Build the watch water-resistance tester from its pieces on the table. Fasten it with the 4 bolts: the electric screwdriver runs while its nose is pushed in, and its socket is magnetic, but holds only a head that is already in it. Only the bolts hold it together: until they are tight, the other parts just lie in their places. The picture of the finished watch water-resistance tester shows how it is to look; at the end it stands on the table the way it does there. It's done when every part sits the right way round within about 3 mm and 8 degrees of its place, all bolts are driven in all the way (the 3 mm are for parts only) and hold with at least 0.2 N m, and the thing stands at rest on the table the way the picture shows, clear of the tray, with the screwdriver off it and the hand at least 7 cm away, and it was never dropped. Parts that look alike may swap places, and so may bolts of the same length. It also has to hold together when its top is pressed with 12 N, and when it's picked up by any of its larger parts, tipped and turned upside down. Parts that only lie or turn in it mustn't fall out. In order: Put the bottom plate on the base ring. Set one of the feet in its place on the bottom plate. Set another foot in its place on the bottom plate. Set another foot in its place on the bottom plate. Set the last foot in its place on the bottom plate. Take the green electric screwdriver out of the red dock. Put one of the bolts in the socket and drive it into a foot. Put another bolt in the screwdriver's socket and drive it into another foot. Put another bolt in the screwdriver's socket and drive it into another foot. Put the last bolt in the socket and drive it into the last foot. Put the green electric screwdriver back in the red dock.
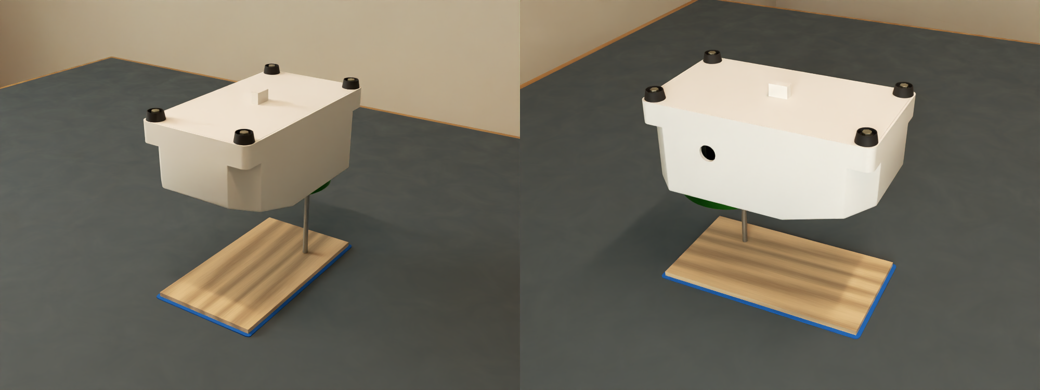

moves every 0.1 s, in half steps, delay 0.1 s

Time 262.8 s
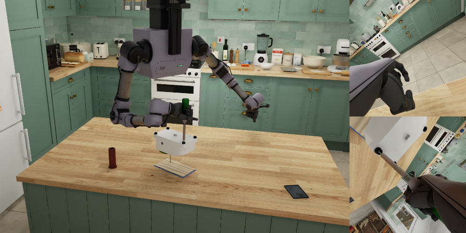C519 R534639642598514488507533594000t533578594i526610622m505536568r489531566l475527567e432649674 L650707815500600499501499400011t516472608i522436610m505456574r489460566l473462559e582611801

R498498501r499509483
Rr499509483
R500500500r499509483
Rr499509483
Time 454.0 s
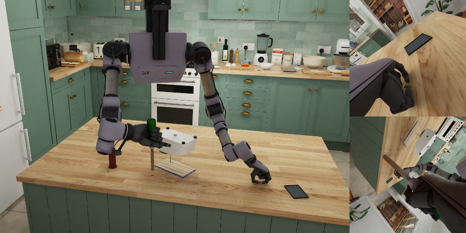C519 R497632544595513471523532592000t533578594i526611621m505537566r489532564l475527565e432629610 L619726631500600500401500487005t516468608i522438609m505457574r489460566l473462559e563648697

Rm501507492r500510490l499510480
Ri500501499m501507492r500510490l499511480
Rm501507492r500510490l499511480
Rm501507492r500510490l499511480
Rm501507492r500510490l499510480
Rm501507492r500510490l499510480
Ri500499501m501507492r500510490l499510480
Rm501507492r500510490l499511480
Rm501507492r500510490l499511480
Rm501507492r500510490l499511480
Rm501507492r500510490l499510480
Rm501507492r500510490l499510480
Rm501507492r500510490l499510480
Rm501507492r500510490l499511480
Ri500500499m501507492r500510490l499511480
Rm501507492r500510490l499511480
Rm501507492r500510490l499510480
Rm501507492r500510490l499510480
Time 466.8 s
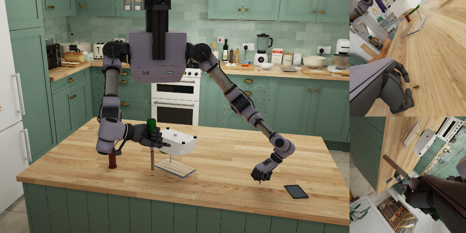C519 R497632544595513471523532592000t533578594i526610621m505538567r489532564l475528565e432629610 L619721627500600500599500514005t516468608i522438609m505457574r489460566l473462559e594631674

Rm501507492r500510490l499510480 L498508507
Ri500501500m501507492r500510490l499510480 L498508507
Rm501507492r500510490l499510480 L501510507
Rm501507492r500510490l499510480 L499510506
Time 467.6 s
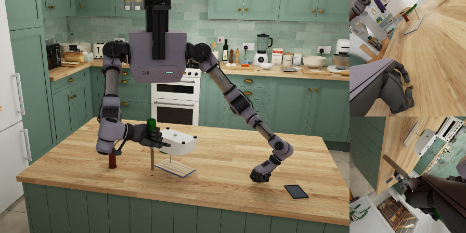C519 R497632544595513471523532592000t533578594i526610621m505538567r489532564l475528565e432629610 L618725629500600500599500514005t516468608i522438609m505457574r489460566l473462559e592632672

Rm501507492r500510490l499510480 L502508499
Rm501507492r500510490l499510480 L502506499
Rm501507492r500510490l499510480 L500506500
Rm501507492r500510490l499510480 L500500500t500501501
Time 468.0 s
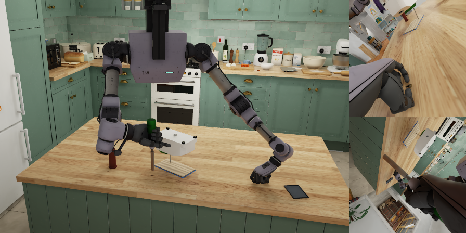C519 R497632544595513471523532592000t533578594i526610621m505538567r489532564l475528565e432629610 L618726629499600500599501513005t516468608i522438609m505457574r489460566l473462559e592632669

Rm501507492r500510490l499510480 Li500500501
Rm501507492r500510490l499510480
Rm501507492r500510490l499510480
Rm501507492r500510490l499511480
Rm501507492r500510490l499511480
Rm501507492r500510490l499510480
Rm501507492r500510490l499510480 Lt500499500i500501500
Rm501507492r500510490l499510480 Lt500496500i500505500
Rm501507492r500510490l499510480
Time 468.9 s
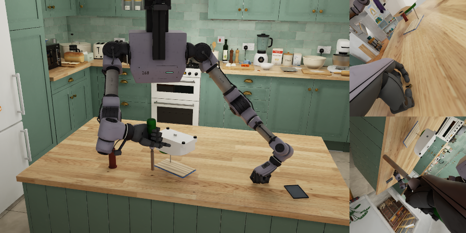C519 R497632544595513471523532592000t533578594i526610621m505538567r489532564l475528565e432629610 L618726629500600500599500513006t516468608i522438610m505457574r489460566l473462559e592632669

Rm501507492r500510490l499510480 Lt500496500i500505500
Rm501507492r500510490l499510480 Lt500497500i500505500
Rm501507492r500510490l499510480 Li500505500
Rm501507492r500510490l499511480 Lt500497500i500505500
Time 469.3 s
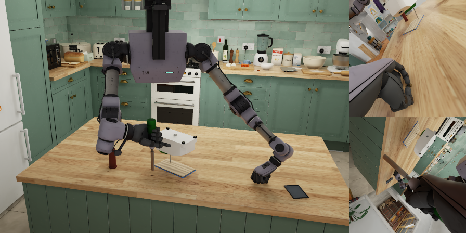C519 R497632544595513471523532592000t533578594i526610621m505538567r489532564l475528565e432629610 L618726629500600500599500513000t516464608i522444609m505457574r489460566l473462559e592632669

Rm501507492r500510490l499511480 Lt500497500i500504500
Rm501507492r500510490l499510480 Lt500496500i500500501
Rm501507492r500510490l499510480 Lt500500499i500501499
Rm501507492r500510490l499510480 Lt501498498i500504497m500500498r500500498l500500499
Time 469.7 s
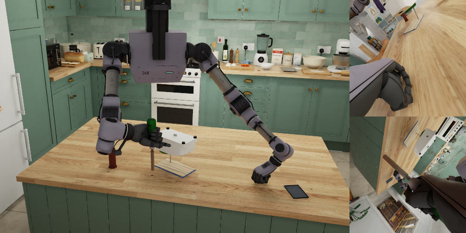C519 R497632544595513471523532592000t533578594i526610621m505538567r489532564l475528565e432629610 L618726629500600500599500513000t516462608i521448610m505457574r489460566l473462559e592632669

Rm501507492r500510490l499510480 Lm500500497r500500497l500500498
Rm501507492r500510490l499510480 Lt501497499m500500497l500500497
Ri500500501m501507492r500510490l499510480 Lm500500497r500500497
Rm501507492r500510490l499510480 Lm500500497r500500497l500500498
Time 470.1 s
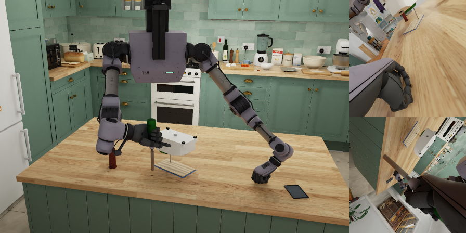C519 R497632544595513471523532592000t533578594i526610621m505538567r489532564l475527565e432629610 L618726629500600500599500513000t516462607i521449609m505457571r489460563l473462557e592632669

Rm501507492r500510490l499510480 Lm500500497l500499498
Ri500502499m501507492r500510490l499510480 Lr500499498
Ri500501500m501507492r500510490l499510480
Rm501507492r500510490l499510480
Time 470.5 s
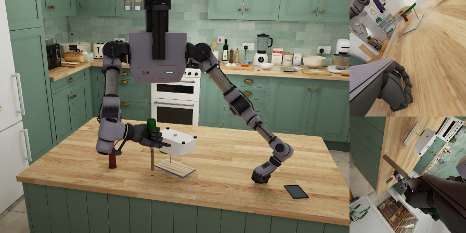C519 R497632544595513471523532592000t533578594i527611622m505538567r489532564l475528565e432629610 L618726629500600500599500513000t516462607i521449609m505457568r489459560l473462555e592632669

Ri500501500m501507491r500510490l499511480
Ri500498500m501507491r500510490l499510480
Ri500497500m501507492r500510490l499510480
Ri500499499m501507492r500510490l499510480
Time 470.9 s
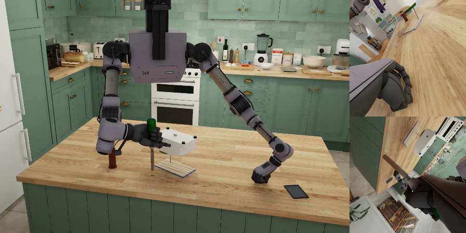C519 R497632544595513471523532592000t533578594i527611622m505537566r489532564l475527565e432629610 L618726629500600500599500513000t516462607i521449609m505457568r488459560l473462554e592632669

Rm501507492r500510490l499511480
Ri500500499m501507492r500510490l499511480
Rm501507492r500510490l499511480
Rm501507492r500510490l499510480
Rm501507492r500510490l499510480
Ri500501501m501507492r500510490l499511480
Rm501507492r500510490l499511480
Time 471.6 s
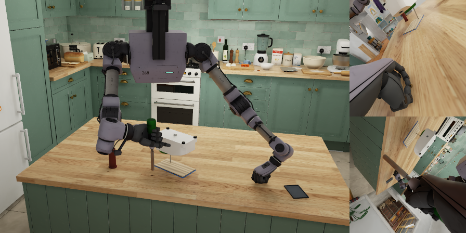C519 R497632544595513471523532592000t533578594i526610621m505537566r489532564l475527565e432629610 L618726629500600500599500513000t516462607i521449609m505457568r488459560l473462554e592632669

Rm501507492r500510490l499511480
Ri500499500m501507492r500510490l499510480
Ri500500499m501507492r500510490l499510480
Rm501507492r500510490l499510480
Rm501507492r500510490l499511480
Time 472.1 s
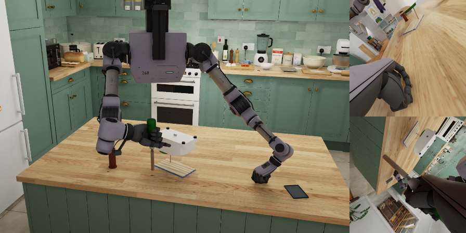C519 R497632544595513471523532592000t533578594i526610621m505537566r489532564l475527565e432629610 L618726629500600500599500513000t516462607i521449609m505457568r488459560l473462554e592632669

Ri500499501m501507492r500510490l499511480
Rm501507492r500510490l499511480
Rm501507492r500510490l499510480 Lt500497499
Rm501507492r500510490l499510480
Rm501507492r500510490l499511480 Li500504498
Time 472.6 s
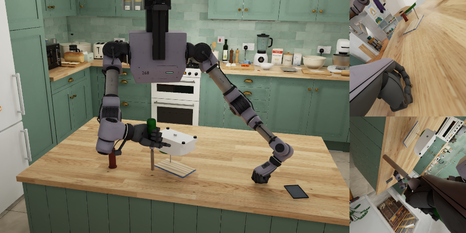C519 R497632544595513471523532592000t533578594i526610622m505537566r489532564l475528565e432629610 L618726629500600500599500513000t516461607i521449609m505457568r488459560l473462554e592632669

Rm501507492r500510490l499511480
Rm501507492r500510490l499511480
Rm501507492r500510490l499510480
Rm501507492r500510490l499510480
Ri500501499m501507492r500510490l499511480
Rm501507492r500510490l499511480
Rm501507492r500510490l499511480
R503494500m501507492r500510490l499510480 L500494500
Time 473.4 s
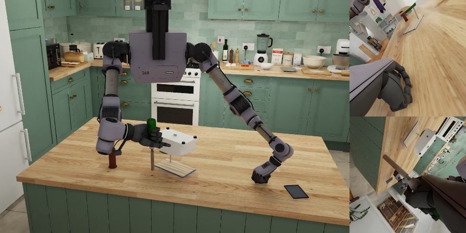C519 R497632544595513471523532592000t533578594i526610621m505537566r489532564l475528565e432629610 L618726629500600500599500513000t515461607i521449609m505457568r488459560l473462554e592632669

R510482500m501507492r500510490l499510480 L502476499
R520464502501498502500i500499501m501507493r500510490l499511480 L498460497500498500500
R531446506m501507493r500510490l499511480 L490452490504492502500t502497499i500504497m500499499
R539430510500498503500m501507492r500510490l499511480 L472456481508486507500t502496499i500505497m500499498r500499499l500499499
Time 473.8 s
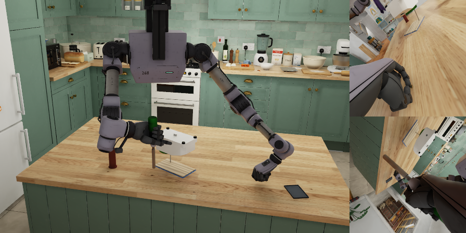C519 R499628544595513472523532592000t533578594i526610621m505537566r489532564l475528565e434628609 L618722629500600500599500513000t515461607i521449609m505457568r488459560l473462554e594631675

R546422510500496503500m501507492r500510490l499510480 L460474468511480511500t502495498i500506496r500499498l500499498
R547420508m501507492r500510490l499510480 L451490460514476514500m500500498r500499498
R546418507500496500500m501507492r500510490l499510480 L444494455517476515500m500500498r500499498l500499498
R545420505i500501500m501507492r500510490l499510480 L444492455518476516500m500500498
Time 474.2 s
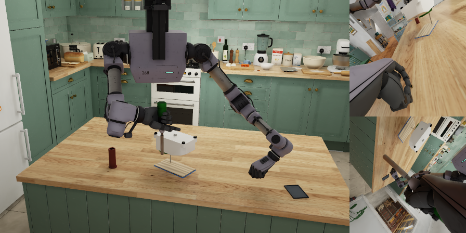C519 R508613546595514473521532592000t533578594i526610622m505538567r489532564l475528565e441624606 L610716624493599508596505526000t515461608i521449609m505456566r488458558l472461553e593632678

R544426504500496503500m501507492r500510490l499510480 L443490453518476516500m500499498r500500498
R537440502m501507492r500510490l499510480 L446486454520476515500r500500499l500500499
R528454503m501507492r500510490l499510480 L445484457520476515500
R518472504i500500499m501507492r500510490l499510480 L444484458520478515500
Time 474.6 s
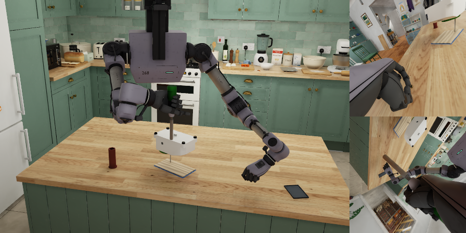C519 R517598547596515476518533593000t533578594i527611622m505538567r489532564l475528565e449616601 L598713615480596519589510544000t515461608i521450609m505455563r488457556l472460551e589635671

Rm501507492r500510490l499510480 L443482456522478515500
R502496499i500501499m501507492r500510490l499510480 L440478450522478515500
Ri500500499m501507492r500510490l499510480 L443476451522480515500
R500498500500498500500m501507492r500510490l499511480 L444472452522482515500
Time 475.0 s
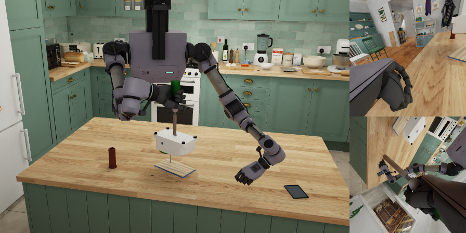C519 R519594547596515475519533593000t533578594i527611621m505538567r489532564l475528565e451614601 L585709605465589529579512560000t515461608i521450609m505455563r488457556l472460551e584636665

Ri500499501m501507492r500510490l499511480 L442470449524482514500
Rm501507492r500510490l499510480 L438466447525482516500
Rm501507492r500510490l499510480 L440464450525484516500t501497499i500504497m500501501l500500501
Rm501507492r500510490l499510480 L443462453527484515500m500501502r500501502
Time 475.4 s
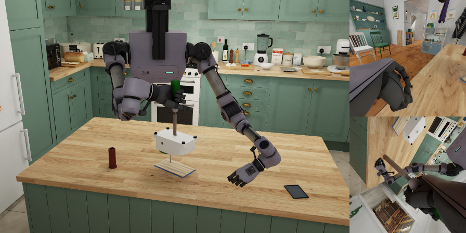C519 R519594547596514476518533593000t533578594i526610621m505538567r489532564l475528565e451614600 L573702595452579538570508571000t515461608i521450609m505455563r488457556l472460551e579637657

Rm501507492r500510490l499510480 L443460453527484515500m500501503l500501502
Rm501507492r500510490l499510480 L442460452527486515500r500501503l500501502
Rm501507492r500510490l499510480 L442458452527486515500m500500502
Rm501507492r500510490l499510480 L442456452528488513500
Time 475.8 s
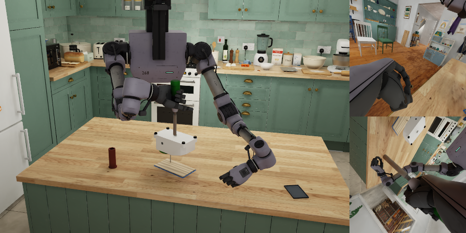C519 R519594548596514476518533593000t533578594i526610621m505538567r489532564l475528565e451614600 L560693586439564547561500579000t515461608i521450609m505456566r488458558l472461553e573637650

Rm501507492r500510490l499510480 L442454452528488513500
Rm501507492r500510490l499510480 L442450452528490513500
Rm501507492r500510490l499510480 L445448457530490512500
Rm501507492r500510490l499510480 L447446458530492512500
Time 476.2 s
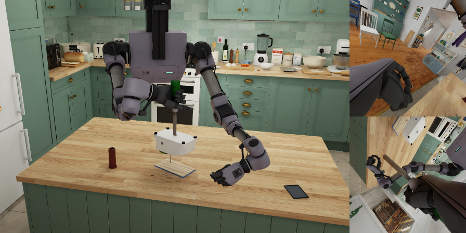C519 R519594547596514476518533593000t533578594i526610621m505538567r489532564l475528565e450614600 L547683576430547553555489583000t515461608i521450609m505456567r488458559l473461553e567635642

Rm501507492r500510490l499510480 L448448460529492511500
Rm501507492r500510490l499510480 L448446460530494509500
Rm501507492r500510490l499510480 L447446462530494509500
Rm501507492r500510490l499510480 L445442462529494508500
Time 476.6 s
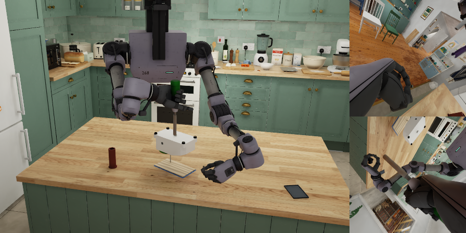C519 R519594548596514476518533593000t533578594i526610621m505538567r489532564l475528565e450614600 L536671568423529557551474582000t515461608i521450609m505456567r488458559l473461553e562633635

Rm501507492r500510490l499510480 L446440467529496508500
Rm501507492r500510490l499510480 L446440467531496506500
Ri500500499m501507492r500510490l499510480 L446438467531496506500
Rm501507492r500510490l499510480 L444440468532498505500
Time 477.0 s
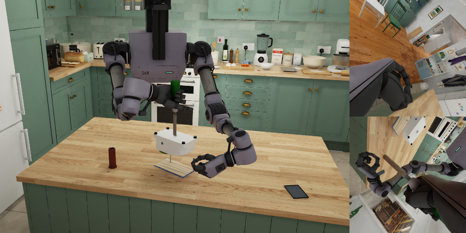C519 R519594548596514476518533593000t533578594i526610621m505538567r489532564l475528565e450614600 L524658561420512559551460576000t515461608i521450609m505456567r488458559l473461553e556630629

Rm501507492r500510490l499510480 L445440469532498505500
Rm501507492r500510490l499511480 L452450472528498503500
Rm501507492r500510490l499511480 L464462480521498501500
Ri500500501m501507492r500510490l499510480 L474472487514500502500
